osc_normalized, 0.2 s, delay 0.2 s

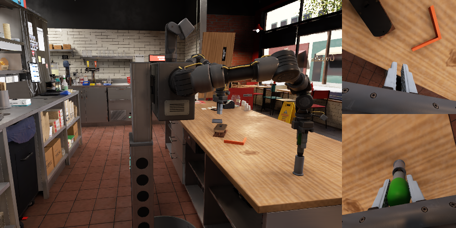R 629 -290 912, 4 -1 -100, -27 -96 0, 35. L 452 297 963, 0 0 -100, 26 -97 0, 11. Base. Camera -182 -1230 1272, 18 96 -19, 98 -19 0

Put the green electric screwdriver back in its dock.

[-0.002, -0.006, -0.029, 0.000, 0.000, 0.000, 1.00, 0.000, 0.000, 0.000, 0.000, 0.000, 0.000, 0.80, 0.000, 0.000, 0.000]
